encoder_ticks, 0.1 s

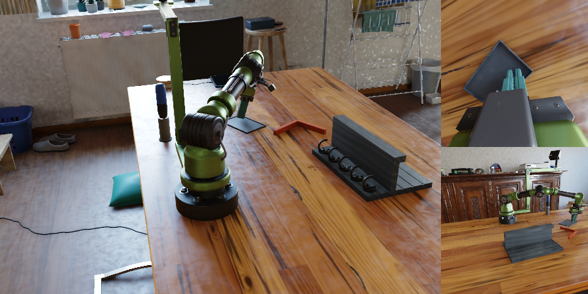R joints -49 73 39 39 -52 93 -126, 240 539 784, -24 5 -97, 20 98 0, 6. Camera -171 -1057 1447, 18 88 -44, 97 -22 -4
1494,2876,2497,2495,1459,3103,610,6

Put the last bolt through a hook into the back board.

1526,2830,2500,2558,1471,3087,652,0
